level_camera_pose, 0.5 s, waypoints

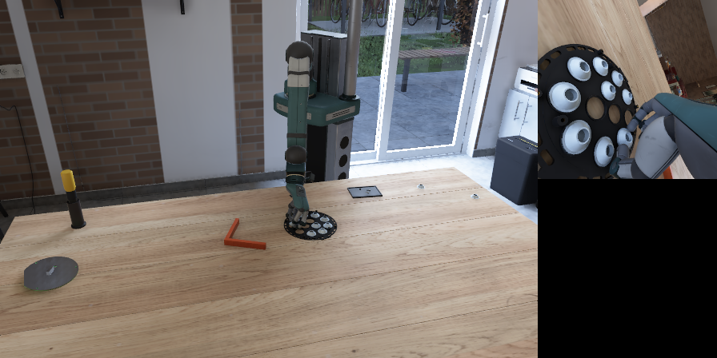R 71 799 1252, -33 93 -13, 35 -1 -94, 14, tips 17 27 106, 18 67 107, 7 45 62. Base. Camera 803, 0 45 90, 100 1 0
R518700563467593487535499406014t500500500i500500500m500500500 B500500500

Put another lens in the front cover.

R518700563467593487535500406016t500498500i500502500m500499501
